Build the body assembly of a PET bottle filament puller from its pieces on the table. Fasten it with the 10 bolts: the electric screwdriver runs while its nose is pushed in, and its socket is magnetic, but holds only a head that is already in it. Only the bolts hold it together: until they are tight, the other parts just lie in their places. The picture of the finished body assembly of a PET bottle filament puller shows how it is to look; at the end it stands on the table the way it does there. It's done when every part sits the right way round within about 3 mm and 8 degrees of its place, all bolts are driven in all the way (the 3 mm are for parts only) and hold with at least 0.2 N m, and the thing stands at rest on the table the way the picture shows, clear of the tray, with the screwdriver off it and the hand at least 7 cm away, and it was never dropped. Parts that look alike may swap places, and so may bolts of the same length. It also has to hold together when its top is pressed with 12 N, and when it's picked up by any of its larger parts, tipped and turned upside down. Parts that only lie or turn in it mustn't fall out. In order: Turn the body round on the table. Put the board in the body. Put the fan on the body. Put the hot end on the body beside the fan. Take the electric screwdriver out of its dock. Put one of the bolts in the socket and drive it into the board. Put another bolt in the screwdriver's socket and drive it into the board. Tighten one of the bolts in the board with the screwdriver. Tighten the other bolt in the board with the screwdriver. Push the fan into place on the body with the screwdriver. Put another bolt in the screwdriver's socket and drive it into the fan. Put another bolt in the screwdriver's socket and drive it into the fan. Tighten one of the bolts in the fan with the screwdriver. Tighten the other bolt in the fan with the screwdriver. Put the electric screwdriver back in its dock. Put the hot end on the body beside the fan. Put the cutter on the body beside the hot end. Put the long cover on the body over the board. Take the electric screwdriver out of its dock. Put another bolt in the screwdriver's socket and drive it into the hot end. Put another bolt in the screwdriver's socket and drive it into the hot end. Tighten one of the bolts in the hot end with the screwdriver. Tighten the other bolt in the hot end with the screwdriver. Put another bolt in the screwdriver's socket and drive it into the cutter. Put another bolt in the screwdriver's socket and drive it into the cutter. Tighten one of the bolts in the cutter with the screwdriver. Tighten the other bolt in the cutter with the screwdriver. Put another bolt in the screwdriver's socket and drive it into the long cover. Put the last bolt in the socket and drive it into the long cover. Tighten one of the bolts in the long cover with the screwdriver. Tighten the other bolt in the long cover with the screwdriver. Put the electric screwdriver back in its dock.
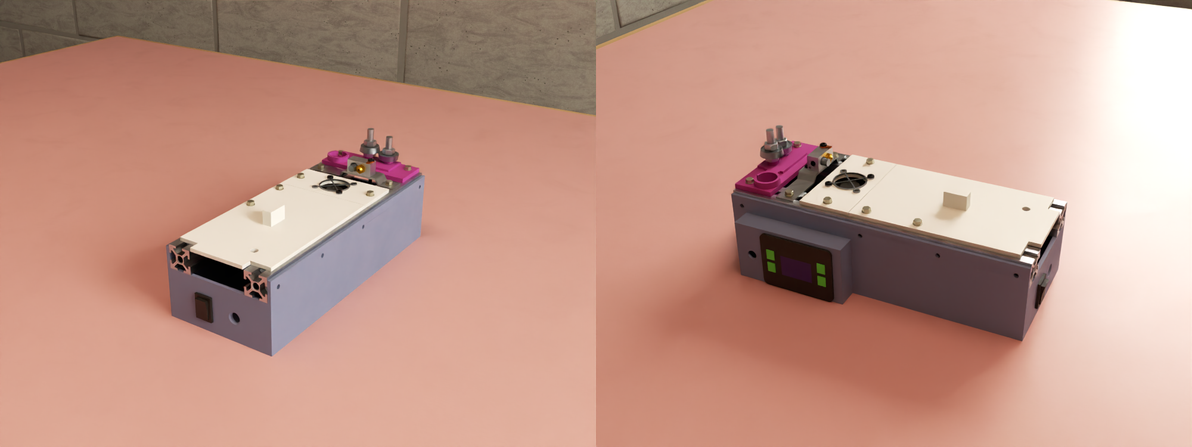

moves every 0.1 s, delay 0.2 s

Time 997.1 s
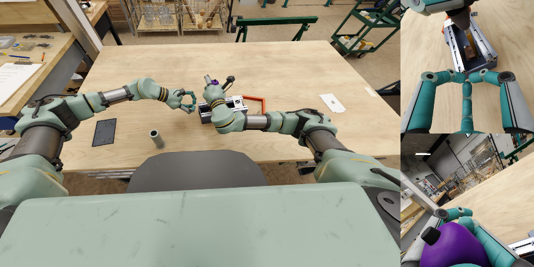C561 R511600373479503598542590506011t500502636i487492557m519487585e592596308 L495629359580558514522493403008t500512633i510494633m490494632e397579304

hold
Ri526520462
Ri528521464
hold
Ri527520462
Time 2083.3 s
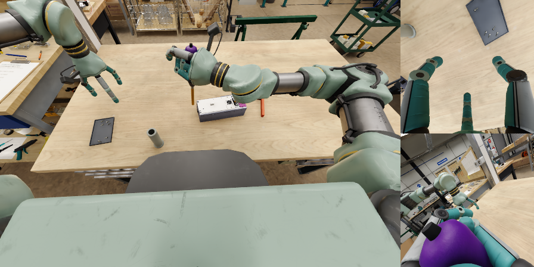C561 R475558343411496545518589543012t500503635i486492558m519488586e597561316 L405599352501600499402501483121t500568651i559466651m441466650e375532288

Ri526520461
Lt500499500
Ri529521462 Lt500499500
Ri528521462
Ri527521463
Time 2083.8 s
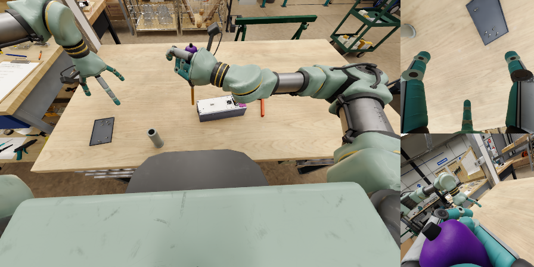C561 R475558343411496545518589543012t500503635i486492558m519488586e597561316 L405599352501600499402501483142t500582647i571459647m429459647e375532288

hold
Ri529522463
Ri529521463
Rt500502499i528521463
hold
Ri527521461
hold
Ri526520462
Ri529522462
Ri528521462
Ri528521463
Ri527520463
Ri527521460
hold
Ri526520461
hold
Ri529521462
Ri528521462
Ri527521463
hold
Ri529522463
Ri529521463
Ri528521463
hold
Ri527521460
hold
Ri526520461
hold
Ri529521462
Ri528521462
Ri527521463
hold
Ri529522463
Ri529521463
Ri528521463
hold
Ri527521460
hold
Ri526520461
hold
Ri529521462
Ri528521462
Ri527521463
hold
R499498503500501499500i529522463 L500499498500504500500t500492500i493504500m507504500
R494497510500503499500i529521463 L498501497500510500500t500488500i490506500m510506500
R488495520499505499500i528521463 L495504496501519500500t500489500i490505500m509505500
R481494529499508499500 L492508495501528500500t500492499i491505499m508505499
R477493536499511499500i527521460 L490511495501535500500t500494499i491505499m509505499
R473491540499512499500 L490512494501540501500t500495500i491506500m509505500
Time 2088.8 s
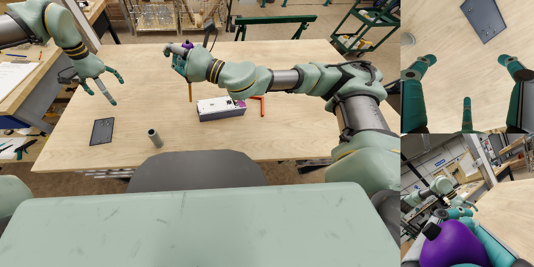C561 R474556353414497551521589541012t500503635i486492558m519488586e594560322 L406600355501600499400501504122t500569647i559466647m440465647e376532291

R472488543499514499500i526520461 L490512494501543501500t500494500i490506500m510506500
R471485543499515499500 L489511493501544501500t500493500i489506500m510506500
R469484542499516499500i529521462 L488511494501544501500t500492500i490506500m510506500
R467481541500517500500i528521462 L488512494501543501500t500492500i490506498m510506499
R467481537501517500500i527521463 L489513494501544501500t500492500i490506494m510506495
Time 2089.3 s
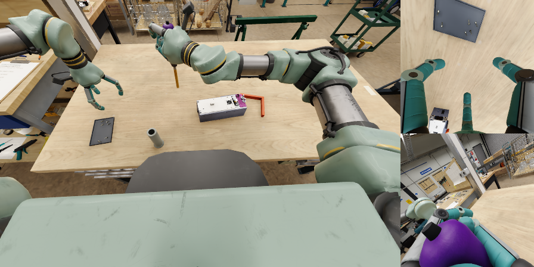C561 R459553368424498565528589536012t500503635i486492558m519488586e577557325 L399606349500600500419500559095t500560647i546474647m454473647e372534285

R471481530501516500500 L489513493501544501500t500492500i490506491m510506492
R477483522501514499500i529522463 L490512493501544501500t500492500i488507488m512507487
R483485514500511499500i529521463 L490511492501543501500t500489495i489506491m511506490
R490489508500507499500i528521463 L490511492501543502500t500488492i490505495m510505494e497502496
R496493503 L489512493501544502500t500488489i491505498m509505498
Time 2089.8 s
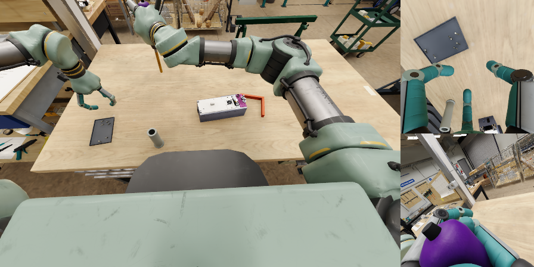C561 R446546383442497581536589529012t500503635i486492558m519488586e553553328 L393613347499600502475498597060t500547646i529484636m471483636e370536281

Ri527521460 L489512494501544502500t500487490i490506499m511506499
Ri529521463 L489512494500544502500t500490494i496503500m504503500
Ri528521463 L489512493500543502500t500493497i496503500m504503500
Ri527520463 L489512492500544502500t500495499i497502500m503502500
L489512492501544502500t500495500i497501500
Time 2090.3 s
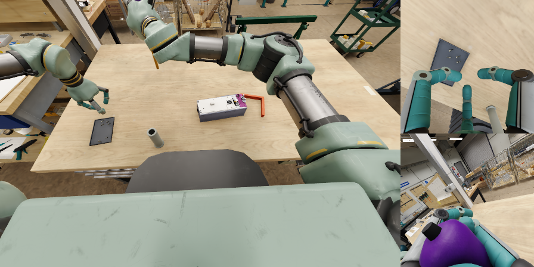C561 R444544385445497584537588528012t500503635i486492558m519488586e547551328 L388619344498600504543498590029t500528633i517490632m483490633e367538278

Ri529522463 L490512493501544503500t500495500
Ri528521462 L489512493501543503500t500494500
Ri527521463 L489512494500544503500t500494500
R502498499499500500500i526520462 L489512493500544503500t500499500
Ri529521462 L489512493500544503500t500497498i495503497m505503497
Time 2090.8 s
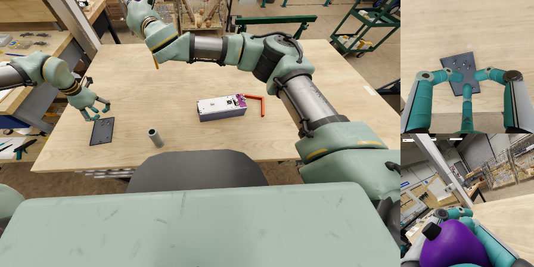C561 R444544385445497584538588528012t500503635i486492558m519488586e547552328 L382625342498600506591500542020t500520633i514491632m486492632e365540275

Ri528521462 L489512492500543504500t500494496i491506494m509505494
R501498498i527521463 L489512493500543504500t500492495i489507492m511506492e496513495
Re497504500 L490511493500541504500t500500502i504498503m496498503
R501497498500500500500i529522462 L490510494500537503500e498510496
Ri528521462 L493508495500530502500i507495505
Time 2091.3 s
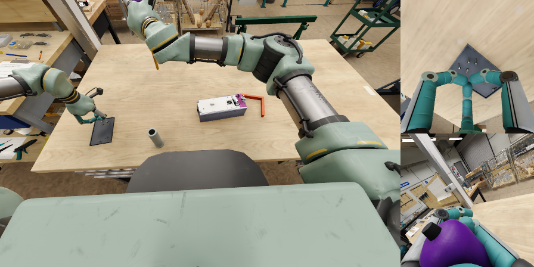C561 R444545385445497584537589528012t500503635i486492558m519488586e547552328 L377632339497600507597505475003t500512629i507497627m493496628e363543272

Ri527521461 L495503497500522502500
Ri526520462 L497501497500513501500m499499500
Ri527521464 L499500497500506501500
Ri527521461 L500499498
hold
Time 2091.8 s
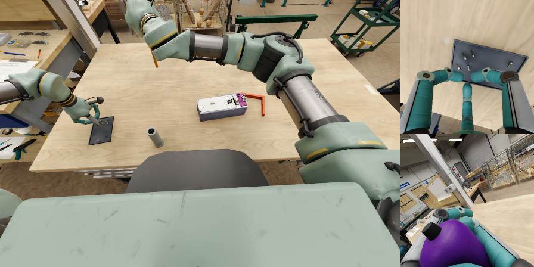C561 R444543385445496584537589528012t500503635i486492558m519488586e547552328 L374634338497600508580507440016t500516633i514492633m486492633e362544270

Ri526520461
hold
Rt500503499i529521462
Ri528521462
Ri527521463
Rt500502499
Ri529522462
Ri528521462
Ri527521461
Rt500501499i526520462
Ri527521464
Ri527521461
hold
Ri526520461
hold
Ri529521462
Ri528521462
Ri527521463
hold
Ri529522462
Rt500502499i528521462
Ri527521461
Ri526520462
Ri527521464
Ri527521461
hold
Ri526520461
hold
Ri529521462
Ri528521462
Ri527521463 L502504499500497500500
L502511498500493500500e502512505
Ri529522462 L502516498500491500500
Rt500503499i528521462 L502516497500492500500
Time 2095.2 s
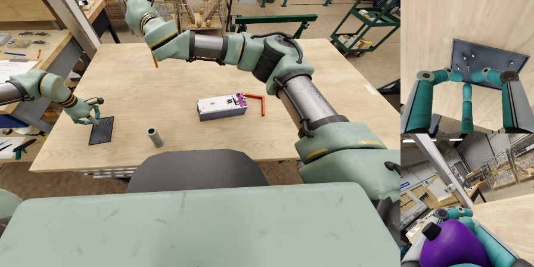C561 R444543385445496584537589528012t500503635i486492558m519488586e547552328 L374635338497600508581507442017t500516633i514492633m486492632e362544270

Ri527521461 L502512499500495500500
Ri526520462 L502510498
Ri527521464 L502507499
Rt500502499i527521461
R501499499
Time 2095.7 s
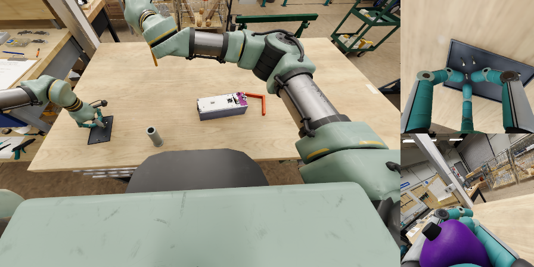C561 R448541388445496583537589528012t500504636i486492558m519488586e550551331 L378641340496600507586507449016t500516632i514492633m486492632e367548274

Ri526520461 L500501499t500500501i499500500m501500500
Li497501498m502501499
Rt500501499i529521462 Lt500498499i495503496m505503497
Ri528521462 Lt500496498i493504495m507504496
Ri527521463 Lt500501502i500500502m500500502
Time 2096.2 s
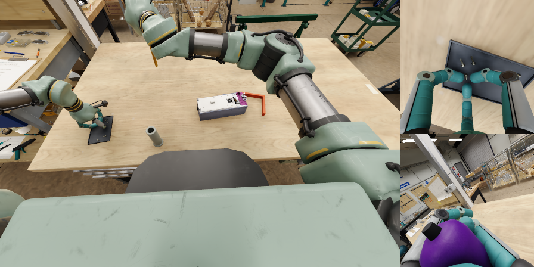C561 R448542388445496583537589528012t500504636i486492558m519488586e550551331 L378641340496600507586507449014t500515631i513493632m487492632e366548275

Lt500502502i501499502m499499502
Ri529522462 Lt500500501i499500500m501501500
Ri528521462 Lt500498500i495503497m504502498
Ri527521461 Lt500497500m505503497
Ri526520462 L502499500500499500500t500497500i496503498
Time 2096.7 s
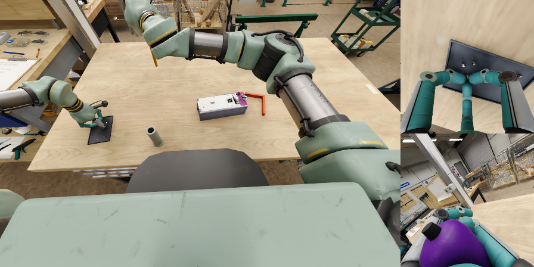C561 R448542388445496583537589528012t500503636i486492558m519488586e550551331 L378641340496600507586507449007t500512630i509494631m491495631e367548275

Ri527521464 L505499501499498500500t500498500i496502498m504502498
Ri527521461 L506498502498496499500t500500501i498501500m501500500
Rt500502499 L506498502496494497500m502500500
Ri526520461 L504498501495493497500t500500501
L503498501495494497500
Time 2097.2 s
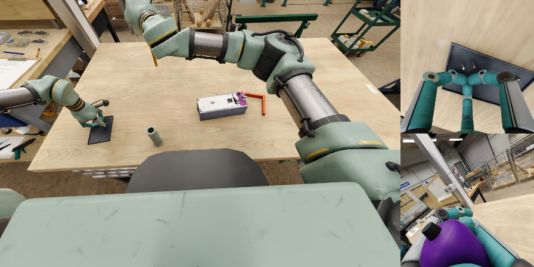C561 R448542388445496584537589528012t500503636i486492558m519488586e550551331 L379641341497600505588505452001t500509630i507496630m493496630e367548276

Ri529521462 Li499500500m501500500
Ri528521462 Lt500502501i502499501m498498501
Ri527521463 Lt500505502i505497502m495497502
Lm495496502
Ri529522462 Lt500505502i505497502m495497502
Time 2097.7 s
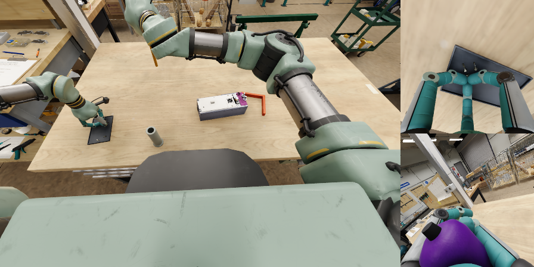C561 R448542388445496584537589528012t500503636i486492558m519488586e550551331 L380641341500600500591500458002t500510631i508496631m492496631e369548279

Ri528521462 Li505497502m496497502
Ri527521461 L501499499t500505501i506496501m494497501
Ri526520462 L501498499t500505501i506496501m495497501
Rt500503499i527521464 L501494499t500504501m495497501
Ri527521461 L501489499
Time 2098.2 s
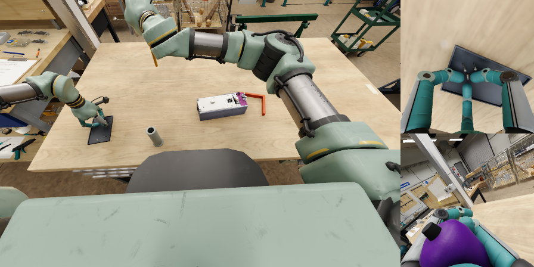C561 R448542388445496583537589528012t500503636i486492558m519488586e550551331 L380641341500600500591500458016t500516632i514492632m486492632e369548279

L501488499t500499500i500500499m500500499
Ri526520461 Lt500495498i495503497m505503497
Lt500493497i492505496m508505496
Rt500502499i529521462 Lt500494497i492505496m508505496
Ri528521462
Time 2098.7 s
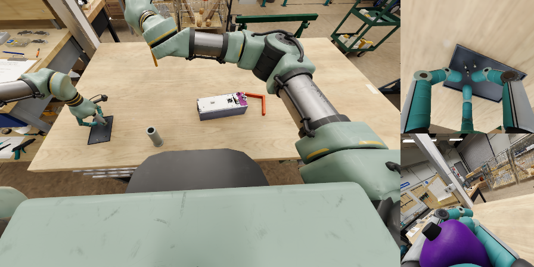C561 R448542388445496584537589528012t500504636i486492558m519488586e550551331 L380638341500600500591500458015t500515631i514492631m487492631e369547278

Ri527521463 Lt500504502i503498503m496498503
Rt500501499 Li505497504m495497504
Ri529522462
Ri528521462
Ri527521461
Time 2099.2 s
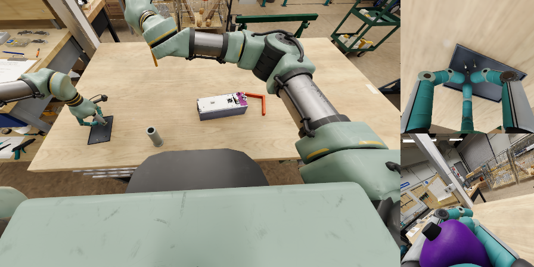C561 R448542388445496584537589528012t500503636i486492558m519488586e550551331 L380638341500600500591500458014t500516632i513493632m487493632e369547278

Ri526520462
Ri527521464
Ri527521461
hold
Rt500502499i526520461
hold
Ri529521462
Ri528521462
Ri527521463
hold
Ri529522462
Ri528521462
Ri527521461
Ri526520462
Rt500503499i527520464
Ri527521461
hold
Ri526520461
hold
Rt500502499i529521462
Ri528521462
Ri527521463
Ri527520463
Rt500501499i529522462
Ri528521462
Ri527521461
Ri526520462 L501499499500501500500
Ri527520464 L501502499500505500500
Ri527521461 L502505499500508500500
L501507499
Ri526520461 L501507499
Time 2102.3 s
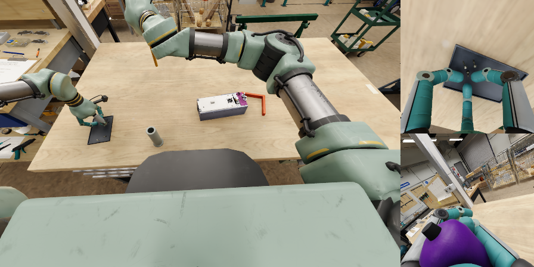C561 R448542388445496584537589528012t500503636i486492558m519488586e550551331 L380639341500600500588500453017t500517632i514492632m486492632e369548279

hold
Rt500502499i529521462 L501501499
Ri528521462
Ri527521463 L501501499500501500500t500500501m499499501
Li501500501
Ri529522462
